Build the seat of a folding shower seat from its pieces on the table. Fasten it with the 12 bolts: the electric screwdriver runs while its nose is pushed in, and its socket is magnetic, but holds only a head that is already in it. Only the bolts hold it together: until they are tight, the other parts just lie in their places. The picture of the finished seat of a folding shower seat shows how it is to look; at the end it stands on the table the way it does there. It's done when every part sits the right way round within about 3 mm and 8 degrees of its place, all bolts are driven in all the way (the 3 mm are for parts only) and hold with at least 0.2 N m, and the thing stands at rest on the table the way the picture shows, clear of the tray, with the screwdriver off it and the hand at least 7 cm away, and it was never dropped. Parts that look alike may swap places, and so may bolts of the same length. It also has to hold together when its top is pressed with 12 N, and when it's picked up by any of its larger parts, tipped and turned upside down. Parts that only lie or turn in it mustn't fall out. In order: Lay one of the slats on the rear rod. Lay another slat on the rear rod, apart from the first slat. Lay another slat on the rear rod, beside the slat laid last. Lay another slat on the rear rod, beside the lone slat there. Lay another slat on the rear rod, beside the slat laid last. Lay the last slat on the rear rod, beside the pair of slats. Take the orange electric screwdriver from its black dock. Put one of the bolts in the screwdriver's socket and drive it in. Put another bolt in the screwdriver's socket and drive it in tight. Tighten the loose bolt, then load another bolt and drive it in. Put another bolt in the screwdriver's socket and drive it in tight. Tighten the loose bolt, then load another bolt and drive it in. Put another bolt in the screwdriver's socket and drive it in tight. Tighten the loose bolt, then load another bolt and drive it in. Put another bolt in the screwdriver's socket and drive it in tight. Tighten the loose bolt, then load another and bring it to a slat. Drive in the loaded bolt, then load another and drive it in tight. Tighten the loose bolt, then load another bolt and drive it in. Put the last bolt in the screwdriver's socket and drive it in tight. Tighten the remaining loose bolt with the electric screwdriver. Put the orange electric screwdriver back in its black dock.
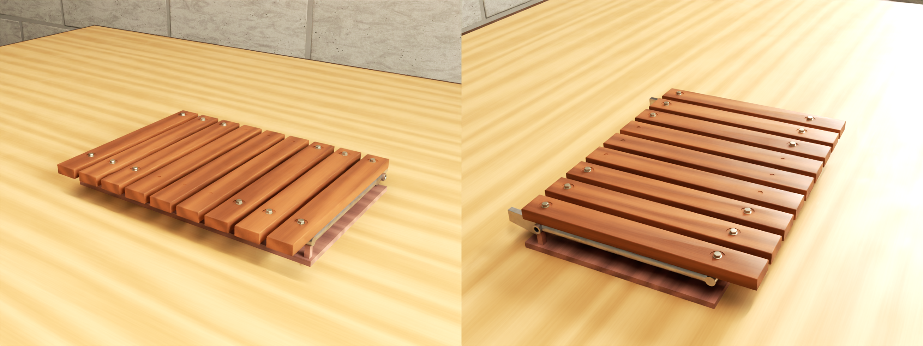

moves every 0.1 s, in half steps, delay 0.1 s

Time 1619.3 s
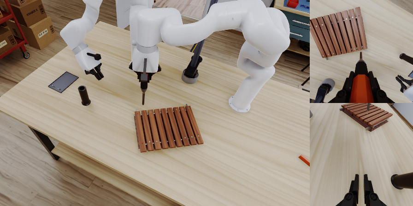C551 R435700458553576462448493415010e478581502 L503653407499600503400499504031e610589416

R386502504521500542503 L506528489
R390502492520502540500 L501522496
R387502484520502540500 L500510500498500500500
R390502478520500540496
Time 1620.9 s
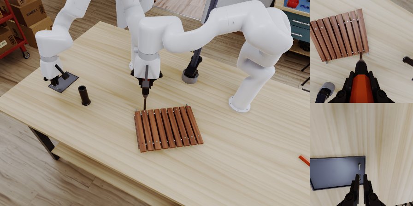C551 R379709449490599492453488413008e459588495 L503657405499600502400499503031e610589416

hold
hold
hold
hold
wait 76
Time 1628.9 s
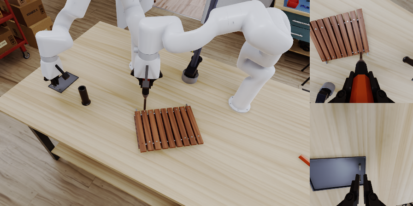C551 R379708450490599492453488413008e459588495 L503658405499600502400499503031e610589416

hold
hold
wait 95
L500500500
L500502502
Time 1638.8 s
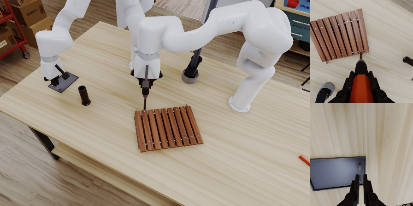C551 R379708450490599492453488413008e459588495 L503658405499600502400499503031e610589416

L500504502
L500506500
L500506500
L500506500
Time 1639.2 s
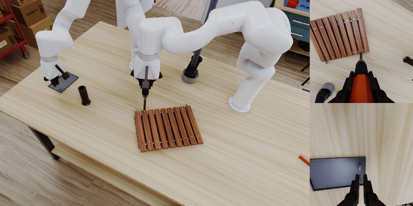C551 R379708450490599492453488413008e459588495 L503659405499600502400499504031e610589416

L500504500
L500506500
L500506502
L500506502
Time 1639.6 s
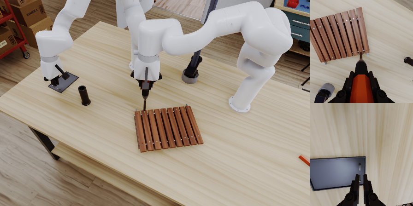C551 R379708450490599492453488413008e459588495 L503661405499600502400499503031e610589416

L500504502
L500506500
hold
hold
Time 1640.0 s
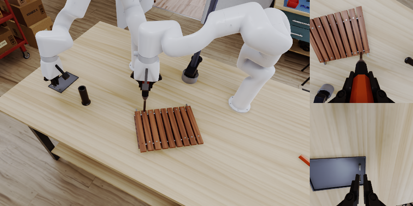C551 R379708450490599492453488413008e459588495 L503662406499600502400499504031e610589416

hold
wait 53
L500500500
L500502500
L500504500
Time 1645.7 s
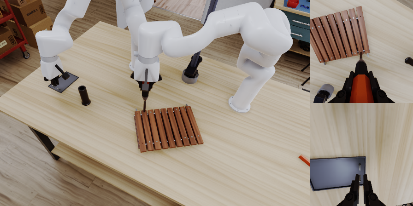C551 R379708450490599492453488413008e459588495 L503662406499600502400499503031e610589416

L500504500
L500504500
L500504500
L500504500
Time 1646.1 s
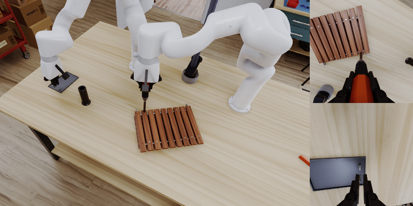C551 R379708450490599492453488413008e459588495 L503663406499600502400499503031e610589415

L500504500
L500504500
L500504500
hold
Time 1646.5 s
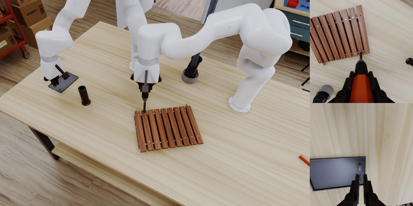C551 R379708450489599492453488413008e459588495 L503664406499600502400499503031e609589415

hold
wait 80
L502508500
L502516500
L504520501
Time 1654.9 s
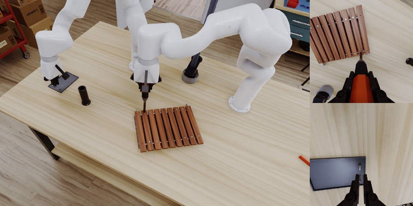C551 R379708450489599492453488413008e459588495 L503664406499600501400499503031e609589415

hold
L502514500
L502516500
hold
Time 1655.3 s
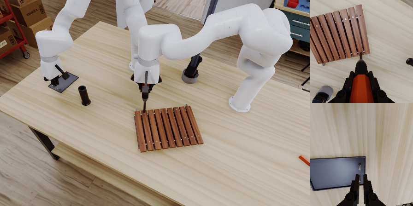C551 R379708450489599492453488413008e459588495 L503665406499600501400499503031e609589415

hold
hold
hold
hold
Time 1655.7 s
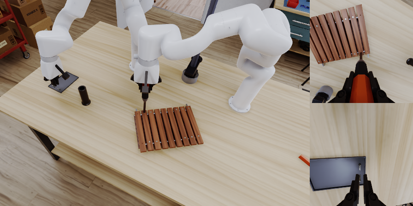C551 R379708450489599492453488413008e459588495 L503665406499600501400499503031e609589415

hold
R500506498500498500500
R503522496500496500500 L504516501
R505534497500494500500
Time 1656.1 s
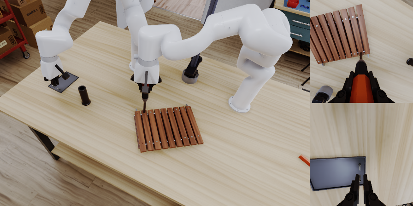C551 R379709449489599492453488412008e458589495 L503666406499600501400499503031e609589415

R504528499 L502516500
R500516502500498500500
R500510500
R500512500
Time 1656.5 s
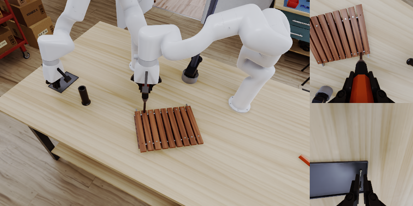C551 R380714449490599492456488411008e456590494 L503666406499600501400499503031e609589415

R500510500
R502510500 L502516500
R504504503
R503504505
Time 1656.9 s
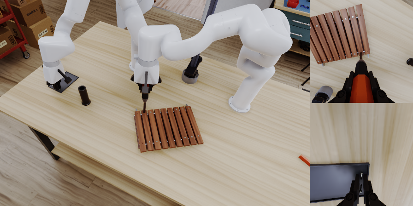C551 R380716449490599492456488411008e455591494 L503666406499600501400499503031e609589415

R505504507 L502516500
R503502507504500503500
R503500505511502508500 L502516500
R504502501518502511500
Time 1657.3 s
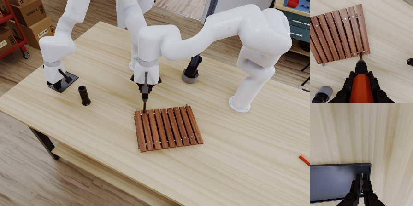C551 R380716450488599493456489411008e456590493 L503666406499600501400499503031e609589415

R504504499520502513500
R502504498518502511500 L504516501
hold
R502506500504500501500
